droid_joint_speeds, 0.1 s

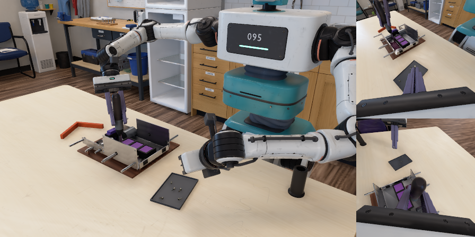R joints 44 86 -54 106 116 -54 -54, 454 -325 149, 32 56 -77, 87 -49 0, 30. L joints 55 24 -59 74 102 -81 104, 453 -8 97, -31 -68 -67, -91 42 0, 2. Torso joints 349. Base. Camera 990 442 577, -67 -61 -42, -67 74 -1

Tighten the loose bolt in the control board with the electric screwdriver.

[0.10, 0.08, 0.10, 0.09, 0.02, -0.14, 0.13, 1.00, -0.01, 0.03, 0.01, 0.06, 0.00, 0.01, 0.02, 1.00, 0.001, 0.000, 0.000, 0.00]
